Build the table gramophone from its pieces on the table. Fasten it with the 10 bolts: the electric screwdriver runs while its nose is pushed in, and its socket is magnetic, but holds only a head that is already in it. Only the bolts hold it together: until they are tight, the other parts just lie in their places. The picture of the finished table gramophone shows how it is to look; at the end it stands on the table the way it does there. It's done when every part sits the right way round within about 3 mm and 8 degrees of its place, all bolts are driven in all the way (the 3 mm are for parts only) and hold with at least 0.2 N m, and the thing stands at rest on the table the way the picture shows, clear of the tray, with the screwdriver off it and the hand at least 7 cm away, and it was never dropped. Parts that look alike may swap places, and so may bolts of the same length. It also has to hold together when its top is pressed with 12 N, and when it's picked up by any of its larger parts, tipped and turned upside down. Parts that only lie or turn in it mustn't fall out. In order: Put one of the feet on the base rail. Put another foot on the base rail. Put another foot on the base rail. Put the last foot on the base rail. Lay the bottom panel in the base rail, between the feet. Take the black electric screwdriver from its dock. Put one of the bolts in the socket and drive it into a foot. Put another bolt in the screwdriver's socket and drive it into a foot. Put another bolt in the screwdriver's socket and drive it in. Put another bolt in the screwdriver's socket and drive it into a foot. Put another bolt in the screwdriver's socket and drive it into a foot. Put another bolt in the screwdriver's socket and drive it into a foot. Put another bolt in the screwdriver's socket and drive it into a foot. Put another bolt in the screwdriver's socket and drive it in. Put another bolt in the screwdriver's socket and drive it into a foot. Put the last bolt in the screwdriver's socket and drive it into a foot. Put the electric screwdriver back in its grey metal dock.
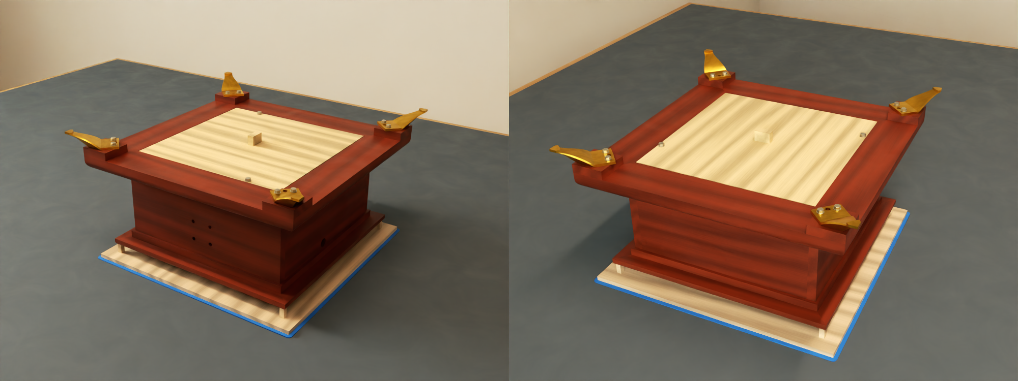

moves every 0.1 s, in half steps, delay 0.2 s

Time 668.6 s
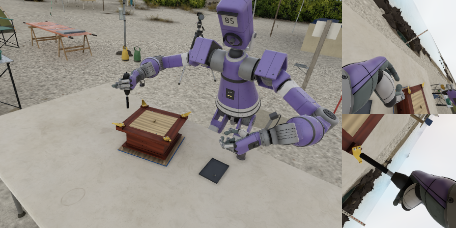C530 R445608496406509466534505406000t512551617i520532617m507541572r490538569e492610607 L563622429431517571559457568003t517466607i518440608m506457574r490460566e673612454

Le504462493
Le503464495
Le501466494
Le501470494
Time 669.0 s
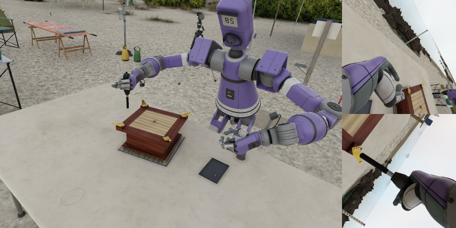C530 R445608496406509466534505406000t512551617i520532617m507541572r490538569e492610607 L563622429431517571559457568003t517466607i518440608m506457574r490460566e675603452

Le501470494
Le499472495
hold
hold
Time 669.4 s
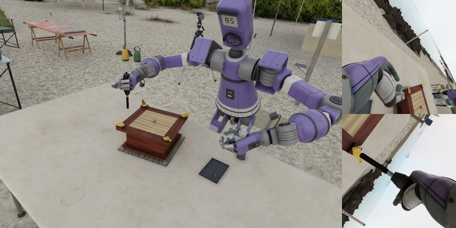C530 R445608496406509466534505406000t512551617i520532617m507541572r490538569e492610607 L563622429431517571559457568003t517466607i518440608m506457574r490460566e675596450

hold
hold
hold
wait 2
L502502501497502501500
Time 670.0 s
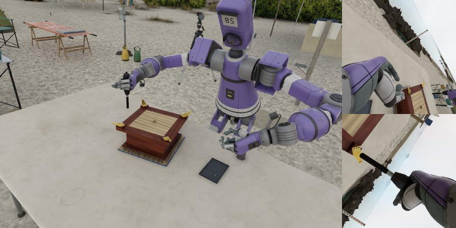C530 R445608496406509466534505406000t512551617i520532617m507541572r490538569e492610607 L563622429431517571559457568003t517466607i518440608m506457574r490460566e675594450

L501508503488504505500
L500516504476508509500
L500528507461516512500
L500536507450520515500
L499542511443522518500
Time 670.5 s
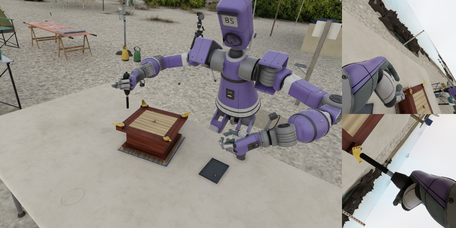C530 R445608496406509466534505406000t512551617i520532617m507541572r490538569e492610607 L563624429433521571563465570003t517466607i518440608m506457574r490460566e675595450

L500542512441524519500e494546506
L500544512441528519500
L502546513443532518500
L501542510444536517500
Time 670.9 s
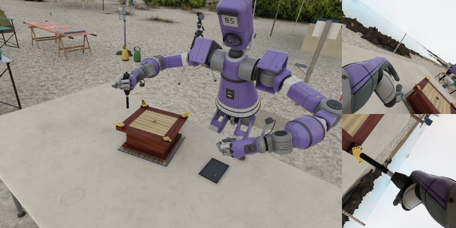C530 R445608496406509466534505406000t512551617i520532617m507541572r490538569e492610607 L563633431441543568576502565003t517466607i518440608m506457574r490460566e674602451

L500544512445540515500
L499544513449542512500
L499544513450544511500
L499542513451546509500
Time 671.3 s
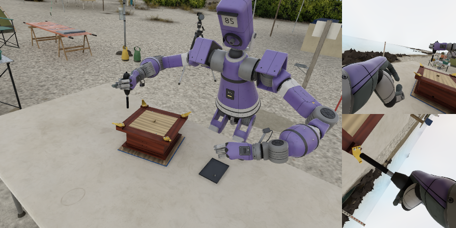C530 R445608496406509466534505406000t512551617i520532617m507541572r490538569e492610607 L564644433451563560587535535003t517466607i518440608m506457574r490460566e669611451

L498544515454550508500
L497542514458552506500
L498542512459554504500
L498544512461554501500
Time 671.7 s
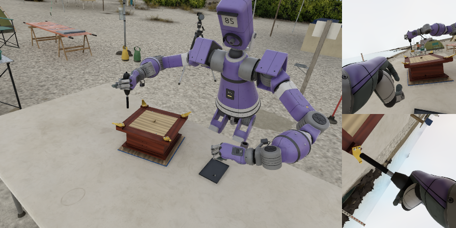C530 R445608496406509467534505406000t512551617i520532617m507541572r490538569e492610607 L564654436464580548588546489003t517466607i518440608m506457574r490460566e660617449

L498546515463558497500
L499544513468558496500e435494488
L499546513469560494500
L499546513471560490500
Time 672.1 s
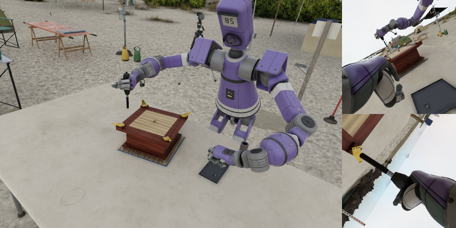C530 R445608496406509467534505406000t512551617i520532617m507541572r490538569e492610607 L564664438480592534573537442003t517466607i518440608m506457574r490460566e648619447

L498546515475560488500
L497546514477562487500e417490503
L495544513479560484500
L495542513481558485500
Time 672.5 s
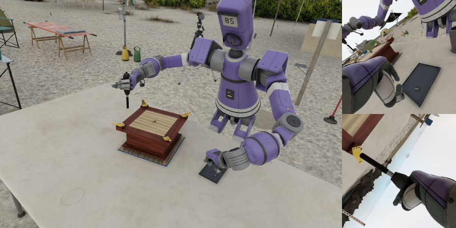C530 R445608496406509467534505406000t512551617i520532617m507541572r490538569e492610607 L565675441498598518539517409003t517466607i518440608m506457574r490460566e632618446

L498542515484552484500
L501528510488538489500
L500516507492524493500
hold
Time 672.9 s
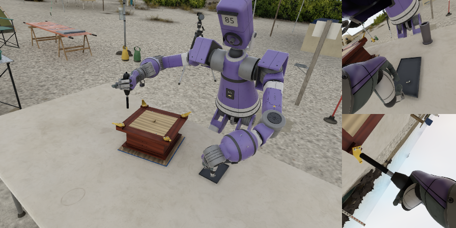C530 R445608496406509467534505406000t512551617i520532617m507541572r490538569e492610607 L565685443514599502498502400003t517466607i518440608m506457574r490460566e615618449

L501502503498502499500
hold
hold
hold
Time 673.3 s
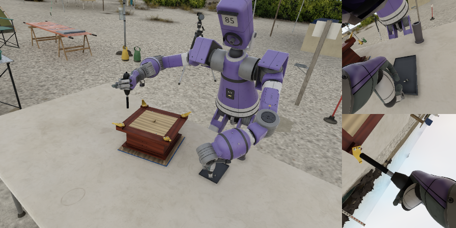C530 R445608496406509466534505406000t512551617i520532617m507541572r490538569e492610607 L565687444516599496487499401003t517466607i518440608m506457574r490460566e612618450

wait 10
L502502501
L510510506500504500500t500497499i500503499m500500499r500500499
L519518511500508500500m500500497r500500497
L521520512500510500500m500500497e515504495
L517520510500508500500t500501500i500500501m500499501r500500501
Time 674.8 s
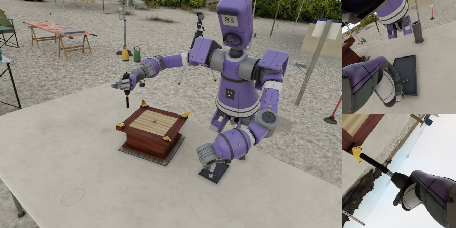C530 R445608496406509466534505406000t512551617i520532617m507541572r490538569e492610607 L566688444516599496486498401002t517465606i518440608m506457574r490460566e613618450

L510518506500504500500i500499501m500500502
L505514503500502500500m500500502
Rt517518490 L502510501m500500501r500500501
L500504500
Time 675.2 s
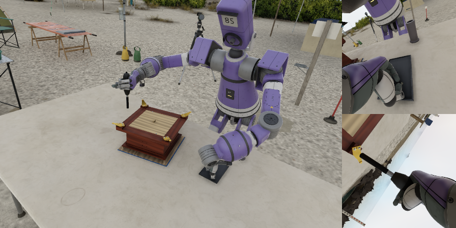C530 R445608496406509466534505406000t512551617i520532617m507541572r490538569e492610607 L569692446516599495481498402000t517464606i518442608m506457573r490460565e616620449

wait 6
L500502500i499500500
hold
hold
hold
Ri502492495
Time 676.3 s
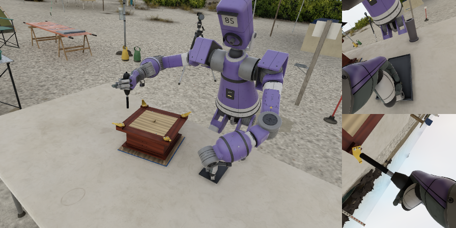C530 R445608496406509466534505406000t512551617i520532617m507541572r490538569e492610607 L569693446516599495480498402001t517465606i518442608m506457574r490460566e616620450

Lt500496500i500505500
Ri502491494
hold
Lt500498500i500504500
Lt500498500
Lt500497500
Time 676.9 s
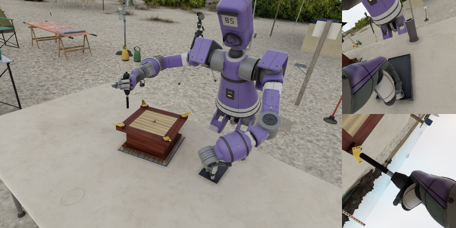C530 R445608496406509466534505406000t512551617i520532617m507541572r490538569e492610607 L569693447516599495480498402000t517461606i519446608m506457574r490460566e615620450

Lt500500499i500501499
Li501502499m500500498r500500498
Lt501499499i501503499m500500497r500500497
Lm500500497r500500497
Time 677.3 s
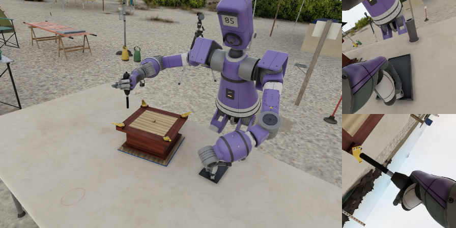C530 R445608496406509466534505406000t512551617i520532617m507541572r490538569e492610607 L569693447516599495480498402000t517461606i519447608m506457574r490460566e616620450

Li500502499m500500497r500500497
Lr500499498
Lm500500498r500499498
hold
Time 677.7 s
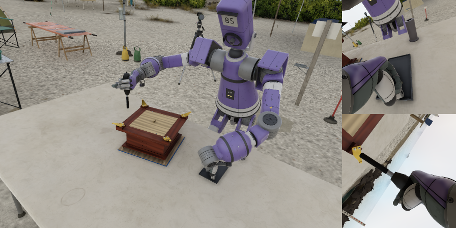C530 R445608496406509466534505406000t512551617i520532617m507541572r490538569e492610607 L569693447516599495480498402000t518461606i519448608m506457570r490460562e615620450

hold
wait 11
L500500500
R506498494499500497500 L500486500500498500500
R511498488501498494500 L498470499499494502500
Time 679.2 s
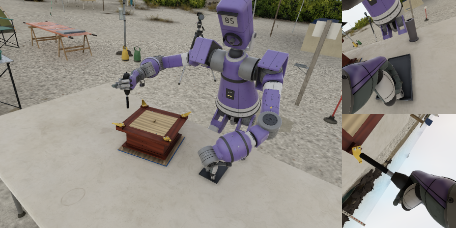C530 R445608496406509466534505406000t512551617i520532617m507541572r490538569e492610607 L569693446516599495480498402000t518461606i519448608m506457568r490459561e616620450

R519500479502498492500 L494466499496476502500
R521500471503498490500 L491470500492456502500
R529500461502496488500 L489478499492442502500
R534500457503496486500 L488482498491436504500
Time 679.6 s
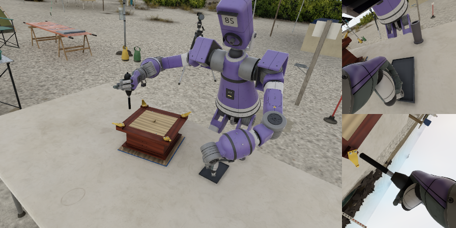C530 R447608494407512466535505406000t512551617i520532617m507541572r490538569e491611605 L569688446516599495488497401000t518461606i519448608m506457568r490459561e619619448

R538502453504496484500 L485484498491434504500e557492489
R540500449504496484500 L485482498490432506500
R538500450504494484500 L487482499490432506500
R538500450504494484500 L487482499491432504500
